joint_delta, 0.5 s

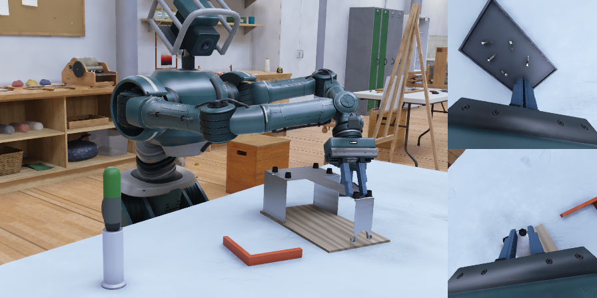R joints 89 5 -80 56 -129 98 -95, 649 -94 137, 40 -35 -85, -64 -77 2, 23. L joints 110 59 -125 109 -86 71 -58, 426 296 15, 0 0 -100, 97 -25 0, 2. Torso joints 258. Base. Camera 1180 -1194 465, -63 75 -20, 76 65 2

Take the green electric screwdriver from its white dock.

R514511507532511527509500 L500500500500500500500499 B500500500
